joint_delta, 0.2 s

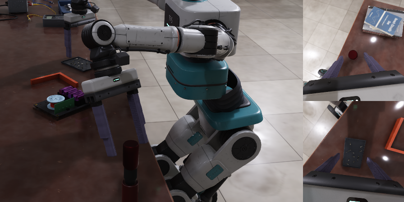R joints 102 62 -95 104 -83 94 -83, 448 -322 62, 0 -1 -100, 82 58 0, 110. L joints 127 59 -126 47 -99 105 -82, 418 693 185, -21 36 -91, 86 51 0, 84. Torso joints 204. Base. Camera 589 1675 758, -20 -88 -42, -98 21 4

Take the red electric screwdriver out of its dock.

L500511499513497494507500 B500500500
